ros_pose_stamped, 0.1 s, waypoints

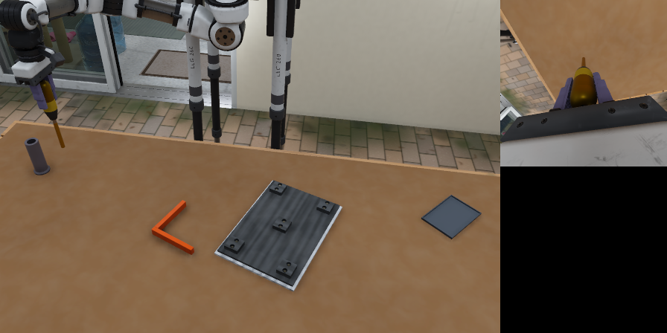R 658 -388 1051, 0 1 -100, 100 -4 0, 35. Base. Camera 1552 299 1671, -75 -13 -64, -17 98 1
pose: {position: {x: 0.6578, y: -0.3879, z: 1.0510}, orientation: {x: -0.722, y: -0.692, z: -0.003, w: 0.005}}
gripper: {position: 0.0354}
base: {forward: 0.0000, left: 0.0000, turn_left: 0.000}

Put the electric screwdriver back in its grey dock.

pose: {position: {x: 0.6300, y: -0.4802, z: 1.0486}, orientation: {x: -0.723, y: -0.690, z: -0.001, w: -0.002}}
gripper: {position: 0.0009}
base: {forward: -0.0004, left: 0.0000, turn_left: 0.000}
